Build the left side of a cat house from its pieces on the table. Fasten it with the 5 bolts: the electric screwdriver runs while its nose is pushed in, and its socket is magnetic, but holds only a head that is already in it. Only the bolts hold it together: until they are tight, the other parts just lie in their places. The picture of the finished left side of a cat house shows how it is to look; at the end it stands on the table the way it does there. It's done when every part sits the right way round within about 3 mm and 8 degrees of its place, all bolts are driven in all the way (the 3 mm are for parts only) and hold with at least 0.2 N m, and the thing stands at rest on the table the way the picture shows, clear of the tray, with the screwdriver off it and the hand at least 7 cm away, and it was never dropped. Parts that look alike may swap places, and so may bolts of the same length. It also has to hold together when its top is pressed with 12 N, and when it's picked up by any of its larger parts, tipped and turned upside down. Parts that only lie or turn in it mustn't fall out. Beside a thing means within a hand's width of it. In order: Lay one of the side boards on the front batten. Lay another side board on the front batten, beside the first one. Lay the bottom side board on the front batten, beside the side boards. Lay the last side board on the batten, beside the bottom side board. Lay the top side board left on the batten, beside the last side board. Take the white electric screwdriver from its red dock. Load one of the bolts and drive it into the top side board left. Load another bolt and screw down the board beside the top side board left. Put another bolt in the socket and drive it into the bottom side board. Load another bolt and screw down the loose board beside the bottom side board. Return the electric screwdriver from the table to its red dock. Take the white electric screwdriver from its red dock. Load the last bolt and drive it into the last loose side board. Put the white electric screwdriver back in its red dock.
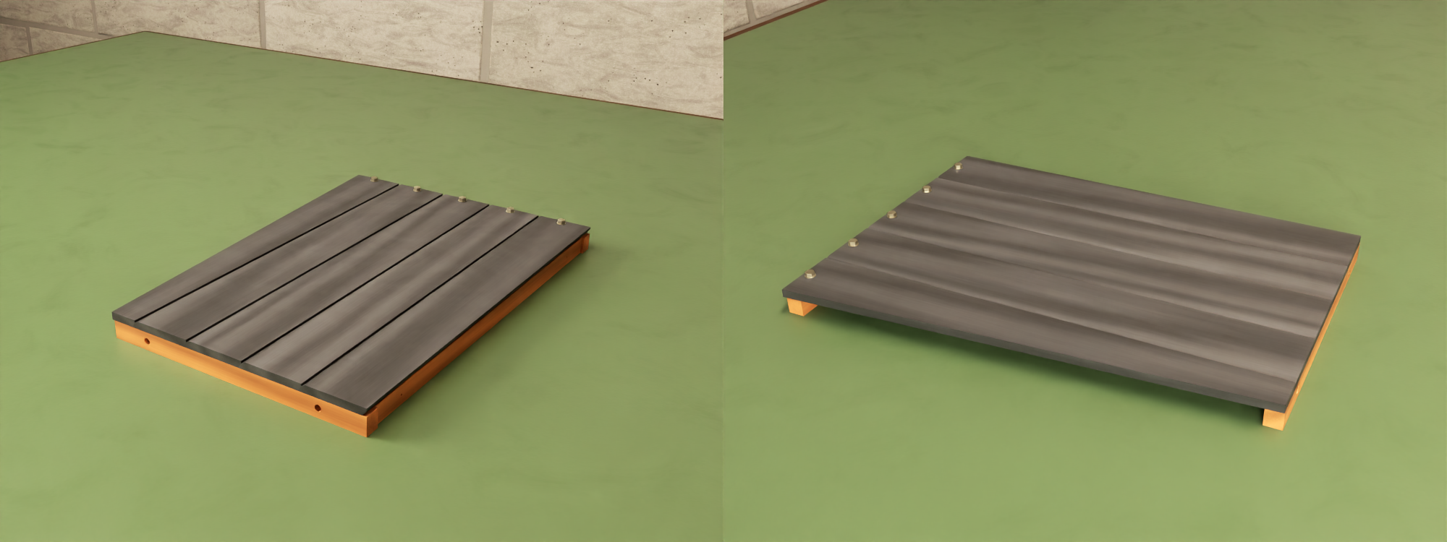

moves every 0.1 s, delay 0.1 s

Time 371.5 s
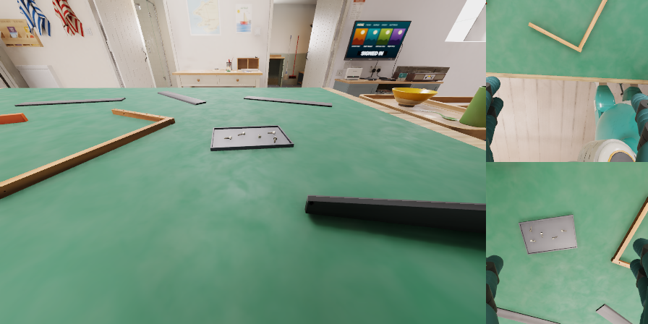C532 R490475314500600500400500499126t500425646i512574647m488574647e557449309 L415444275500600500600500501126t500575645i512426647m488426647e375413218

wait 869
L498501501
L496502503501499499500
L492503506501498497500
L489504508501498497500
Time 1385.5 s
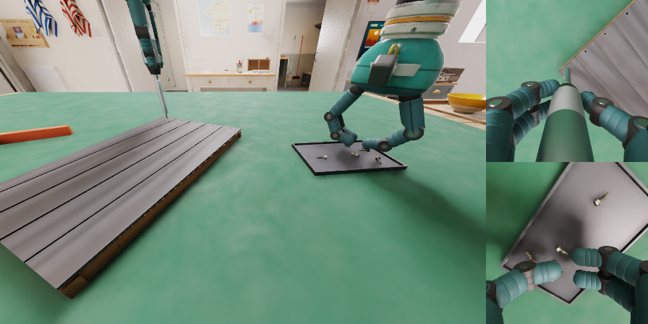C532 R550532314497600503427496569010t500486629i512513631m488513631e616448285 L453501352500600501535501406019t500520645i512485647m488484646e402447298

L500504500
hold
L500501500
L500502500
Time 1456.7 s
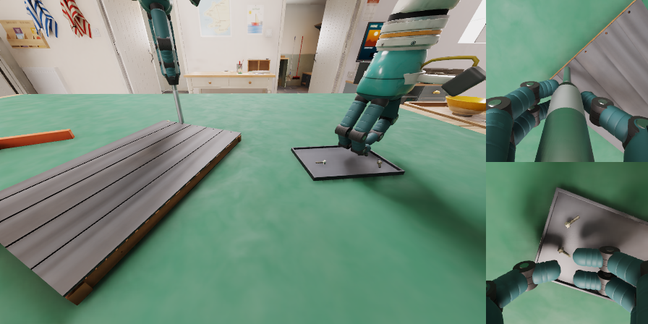C533 R554536315505600503412505452010t500486629i512513631m488513630e617457284 L464507346500600501535501406018t500520645i512484646m488484646e406461299

hold
hold
hold
hold
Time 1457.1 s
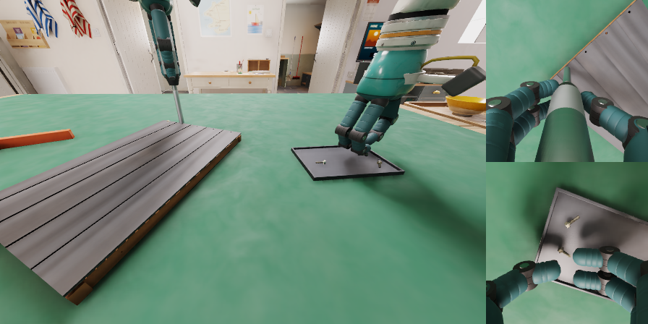C533 R554536315505600503412505452010t500486629i512513631m488513630e617457284 L464508346500600501535501406018t500520645i512484646m488484646e406462299

L500505500
hold
hold
hold
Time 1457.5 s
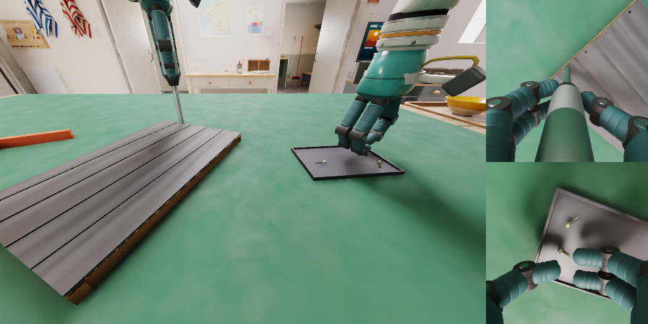C533 R554536315505600503412505452010t500486629i512513631m488513630e617457284 L464508346500600501535501406018t500520645i512484646m488484646e406462299

hold
hold
L500505500
hold
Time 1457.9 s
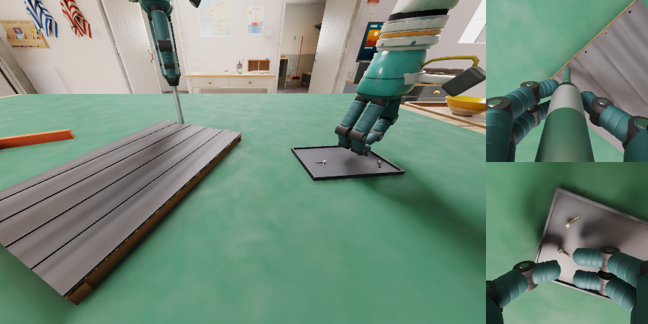C533 R554536315505600503412505452010t500486629i512513631m488513630e617457284 L464508346500600501535501406018t500520645i512484646m488484646e406462299

hold
hold
hold
hold
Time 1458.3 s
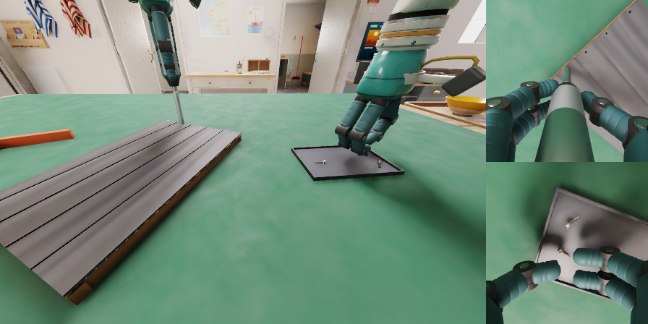C533 R554536315505600503412505452010t500486629i512513631m488513630e617457284 L464508346500600501536501407018t500520645i512484647m488485645e406462299

L500505500
hold
hold
hold
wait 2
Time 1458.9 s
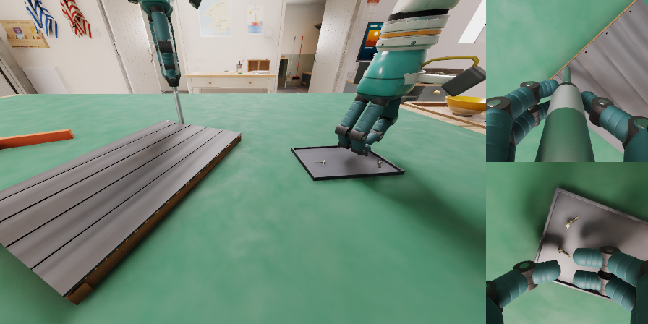C533 R554536315505600503412505452010t500486629i512513631m488513630e617457284 L464508346500600501535501406019t500520645i512484647m488484645e406462299

hold
Le502513501
hold
hold
hold
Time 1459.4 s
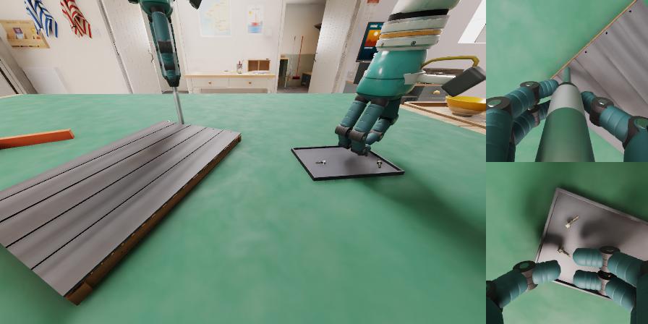C533 R554536315505600503412505452010t500486629i512513631m488513630e617457284 L464508346500600501535501406019t500520645i512484647m488484645e407465299

hold
hold
hold
hold
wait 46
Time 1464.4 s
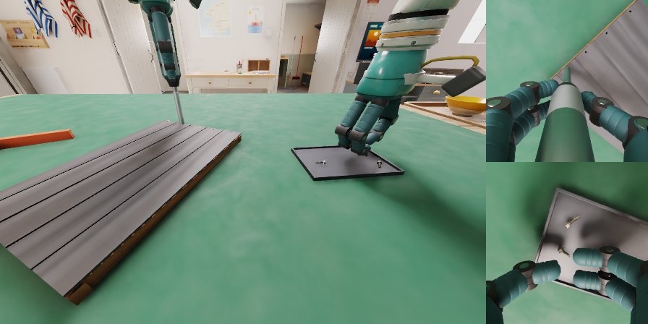C533 R554536315505600503412505452010t500486629i512513631m488513630e617457284 L464508346500600501535501406019t500520645i512484647m488484645e407465299

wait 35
L499503501
L499500501
L496499502499500496500
L490501503498500491500
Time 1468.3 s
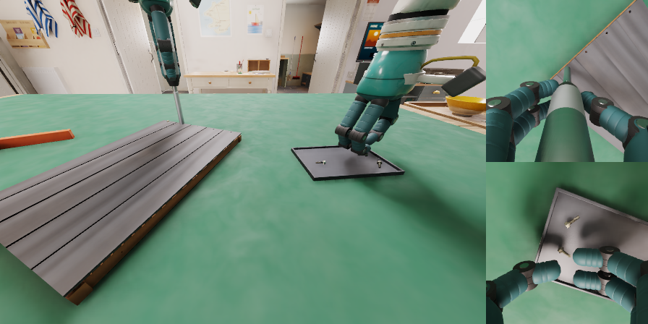C533 R554536315505600503412505452010t500486629i512513631m488513630e617457284 L464507346500600501535500406019t500520645i512484647m488484645e406465299

L484503504496500485500
L478505505495500480500
L475507506494500477500
L475509506494500477500
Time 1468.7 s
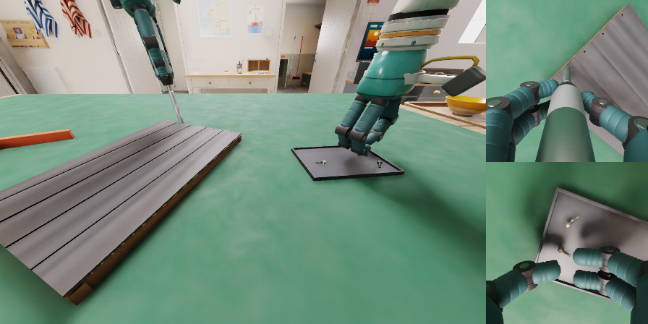C533 R554536315505600503412505452010t500486629i512513631m488513630e617457284 L457508348524597494533486407019t500520645i512484647m488484645e396469293

L479508506495500480500
L484505505496500486500m500521491
L489498503498500492500
L493490502
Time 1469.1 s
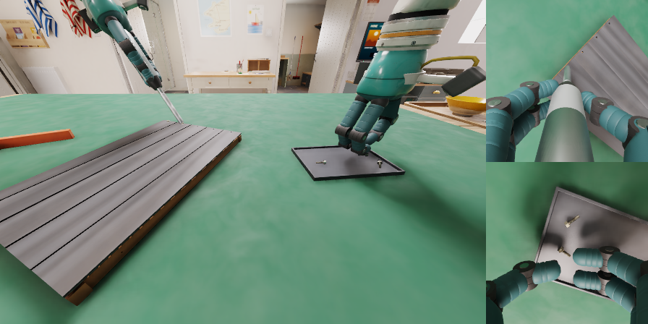C533 R554536315505600503412505452010t500486629i512513631m488513630e617457283 L449511350548587488528471408019t500520645i512484647m488484646e392474289

L497480500499500499500
L503471498496500500500
L515469493491500499500
L530474486485500498500
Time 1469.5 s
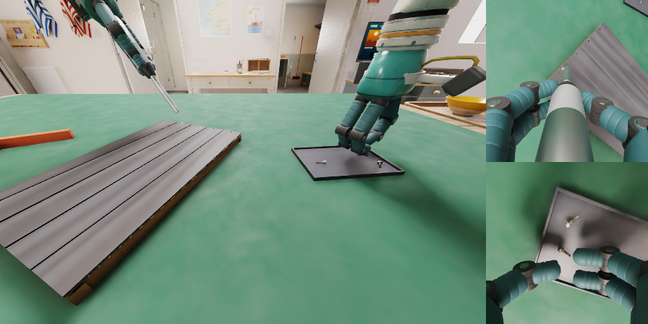C533 R554536315505600503412505452010t500486629i512513631m488513630e617457283 L449501349550585484527467410019t500520645i512484647m488484646e395469292

L540479481481500498500
L543480481480499498500
L539481483482499498500e525495514
L533483484484500498500e520491510
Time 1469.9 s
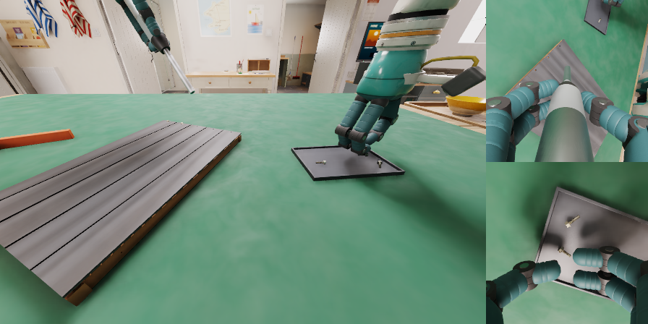C533 R554536315505600503412505452010t500486629i512513631m488513630e617457283 L466492341553576462527443422019t500520645i512484647m488484646e406468299

L525487488487500498500
L518491492491500498500
L511496496494500499500
L504497498
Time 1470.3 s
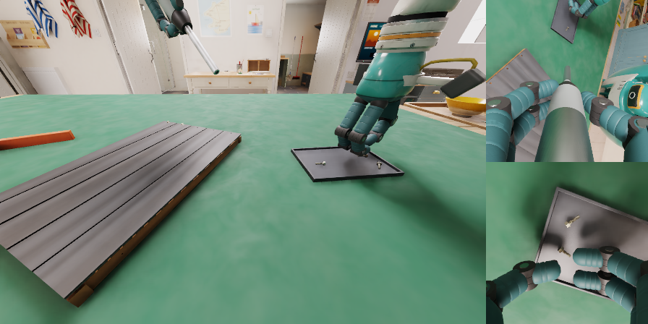C533 R554537315505600503412505452010t500486629i512513631m488513630e617457283 L476487336555567450525430433019t500520645i512484647m488484646e411467301

hold
hold
hold
hold
hold
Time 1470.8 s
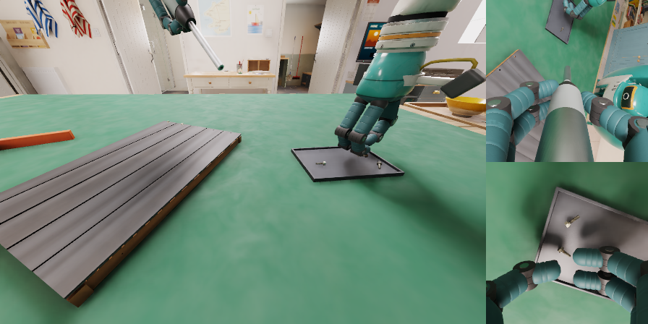C533 R554537315505600503412505452010t500486629i512513631m488513630e617457283 L476487336555566449525429434019t500520645i512484647m488484646e412467301

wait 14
R500501500500501500500
R499503501500503500500
R499504501500505500500
R499505501500505500500
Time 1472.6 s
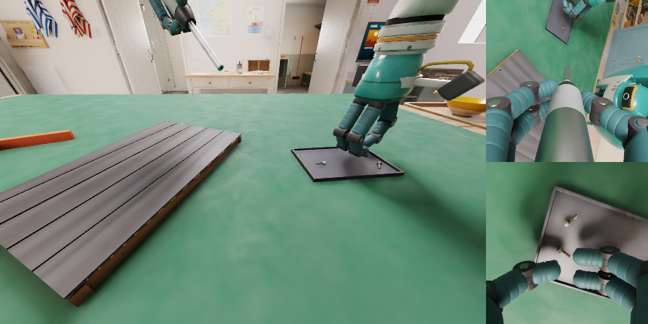C533 R554538315505600502410505456010t500486629i512513631m488513630e616458284 L476487336555566449525429434019t500520645i512484647m488484646e412467301

R500505501500503501500
R500505500
R500504500
R500504500
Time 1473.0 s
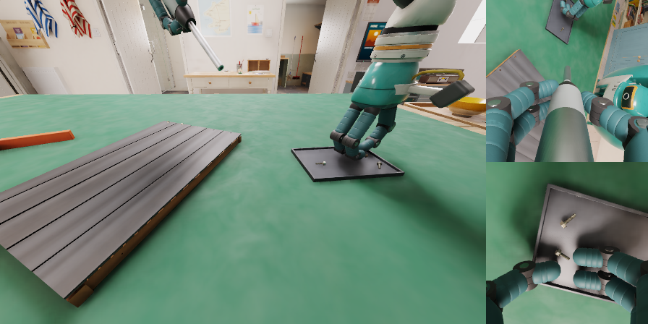C533 R554540315504600502409505458010t500486629i512513631m488513630e616459284 L476487336555566449525429434019t500520645i512484647m488484646e412467301

R500504500
R500504500
R500500500
hold
hold
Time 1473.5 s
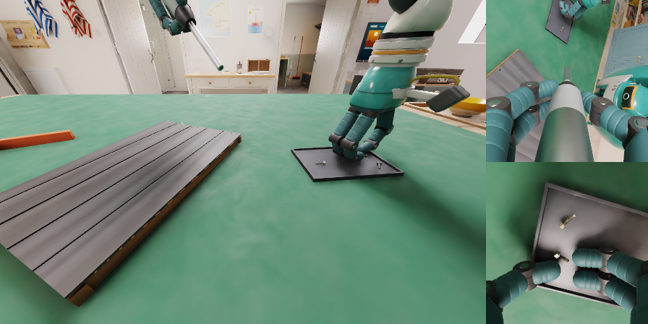C533 R554541315504600502409505458010t500486629i512513630m488513630e616459284 L476487336555566449525429434019t500520645i512484647m488484646e412467301

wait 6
Rt500503500i500498500m500498500
R500501499t500505500i500495500m500495500
R500503499t500505500
Rt500504500i500495500m500495500
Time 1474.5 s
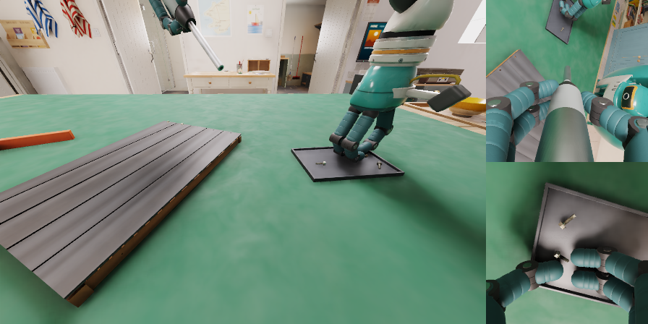C533 R554541315504600502409505458002t500490629i512509630m488509630e616460284 L476487336555566449525429434019t500520645i512484647m488484646e412467301

Rt500504500i500496501m500496501
Ri500496501m500496501
Rt500499500i500500501m500500501
Rt500502498i500499499m500499499
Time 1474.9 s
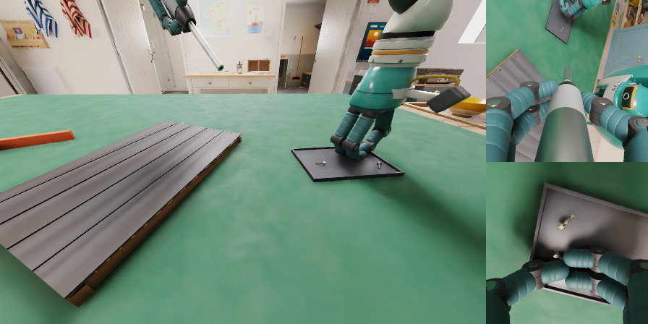C533 R554541315504600502409505458000t500493629i512505630m488505630e616460284 L476487336555566449525429434019t500520645i512484647m488484646e412467301

Rt500504497i500497498m500497498
hold
Rt500502499i500499500m500499500
Rt500501500
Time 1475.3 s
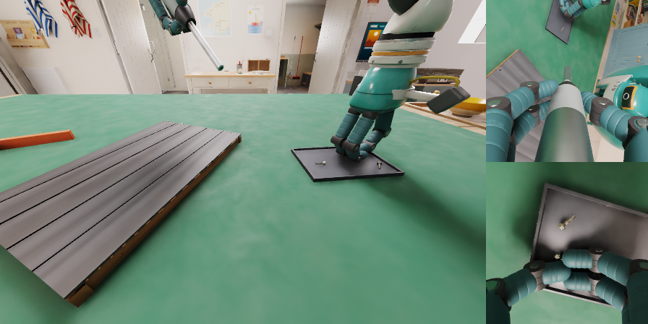C533 R554541315504600502409505458000t500494628i512504629m488504629e616460284 L476487336555566449525429434019t500520645i512484647m488484646e412467301

hold
hold
hold
hold
hold
hold
hold
hold
hold
hold
hold
hold
hold
hold
hold
hold
hold
hold
hold
hold
hold
hold
hold
hold
hold
hold
Lm500522491
Lm500522490
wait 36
R500499500 L501501499501499500500
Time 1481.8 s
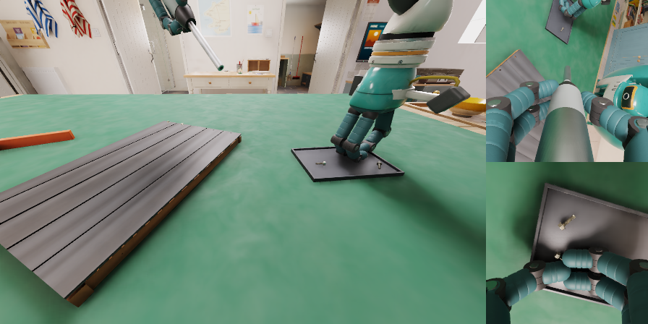C533 R554541315504600502409505458000t500494628i512504629m488504629e616460284 L476487336555566449525429434019t500520645i512484647m488484646e412467301

R500492500 L504505493505498499500
R500486500500502500500 L508509486510496497500
R497485500499508501500m500499500 L511514478516494496500
R494487500497514503500 L513519473520492495500
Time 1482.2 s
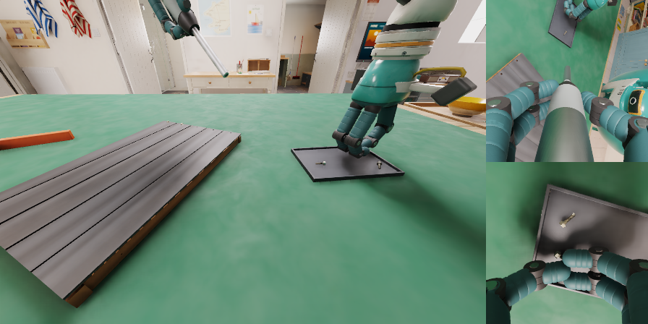C533 R554537315504600502408504461000t500494628i512504629m488504629e616458284 L479490332558570459526436428019t500520645i512484647m488484646e401471296

R491490501496522505500 L517524469522491494500
R490493501495528507500 L520527468522491493500
R489495500493531508500 L522525475517494495500
R488496500492532507500e500499500 L522521484510497497500
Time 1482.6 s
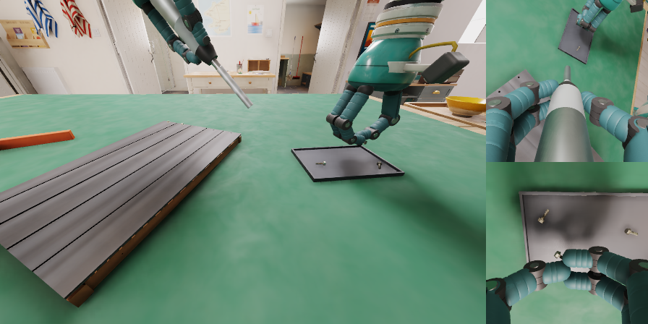C533 R550533315495600495400494495000t500494628i512504629m488504630e617458283 L487501319568573489532458415018t500520645i512484647m488484646e387478285

R488496501491532506500 L518517493505498498500
R488497501491531506500 L512513498
R488498501490531506500 L506506499
R488499501488531505500
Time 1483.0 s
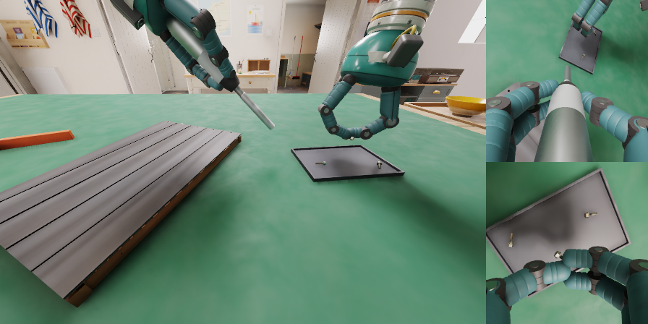C533 R544532315481597488410488543000t500494628i512504629m488504630e617458284 L494507317569572496533463413018t500520645i512484647m488484646e389481285

R488499500487531505500 L500500500
R488499500486530504500e499501501
R489499501485530503500
R489499501484529502500
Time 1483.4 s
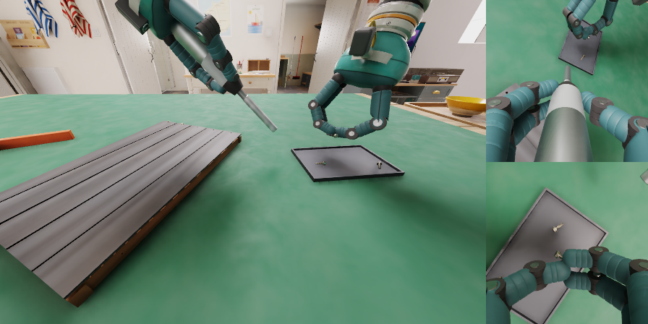C533 R538531315467592480440496580000t500494628i512504629m488504630e616460284 L494508317569572496533463413018t500520645i512484647m488484646e389481285

R488500500483528502500
R488500500482528502500
R489501500481528501500
R488502500480527500500
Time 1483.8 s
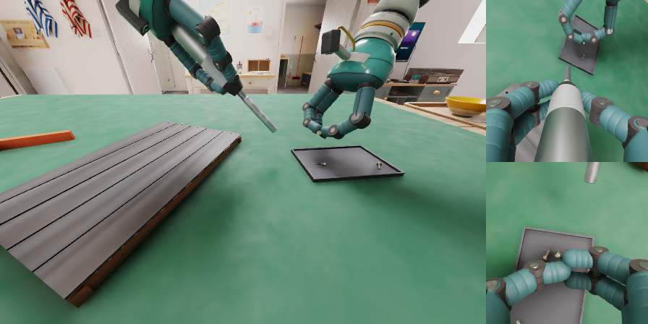C533 R533531315455585473479519596000t500494628i512504629m488504630e615463285 L494508317569572496533463413018t500520645i512484647m488484646e389481285

R488503500479526500500e495504505
R488502501478525500500
R488502501478524499500
R488503500478523499500
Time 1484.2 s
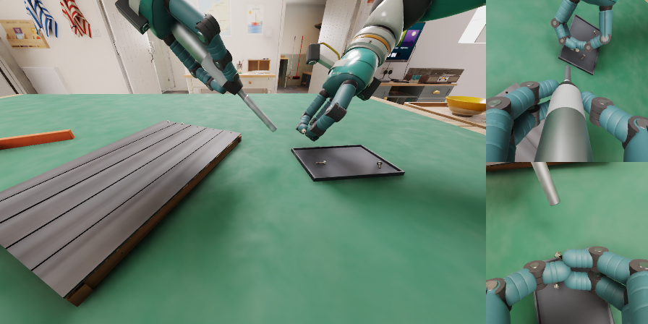C533 R527531315443576467515549586000t500494628i512504629m488504630e613465287 L494508317569572496533463413018t500520645i512484647m488484646e389481285

R489504499479521499500
R491503500482518499500
R490498500489511499500
R490494500495505500500
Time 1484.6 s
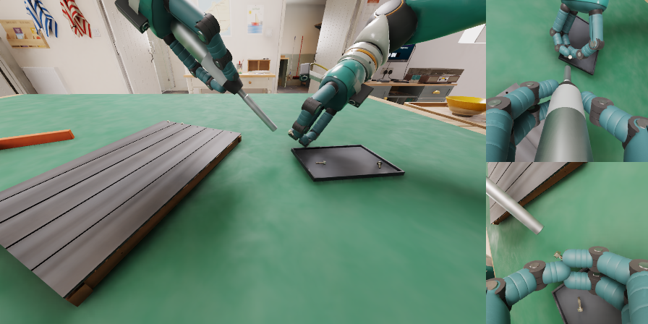C533 R523532315434567464538570561000t500494628i512504629m488504630e612468288 L494508317569572496533463413018t500520645i512484647m488484646e389481285

R494495500498502500500
hold
hold
hold
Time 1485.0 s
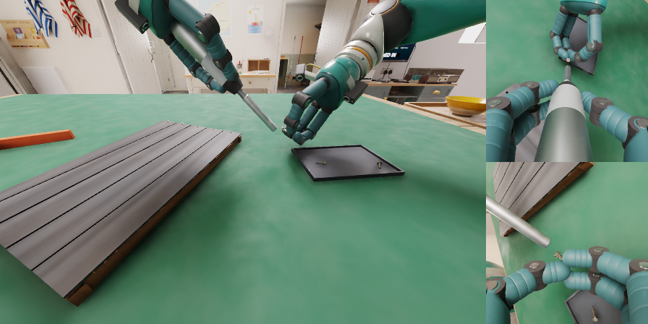C533 R520531315434566464540572557000t500494628i512504629m488504630e611468289 L494508317569572496533463413018t500520645i512484647m488484646e389481285

hold
hold
hold
hold
hold
hold
hold
hold
hold
hold
hold
hold
hold
hold
hold
hold
hold
hold
Lm500523490
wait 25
L500499500497498500500
L501498501494495500500
L502498501491491501500
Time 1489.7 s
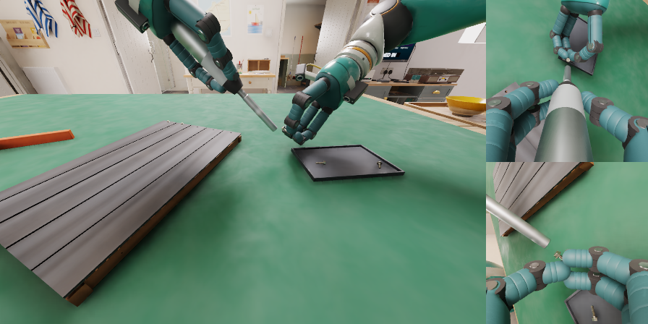C533 R520531315434566464540571558000t500494628i512504629m488504630e611468289 L494507317570572495536460416018t500520645i512484647m488485646e389481285

L503498501488487501500
L504498502486485501500
L504497503485485501500
L503496502487487501500
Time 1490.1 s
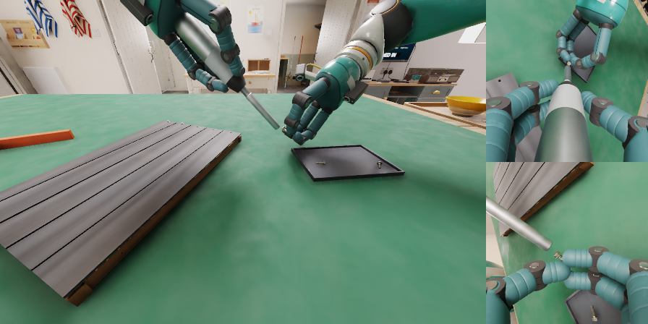C533 R520531315434566464540571558000t500494628i512504629m488504630e611468289 L496507318569572495552445435018t500520645i512484647m488485646e390480287

L502498501489489501500
R500499500 L502499500493493500500
L502500500497496500500
L502500500499499500500
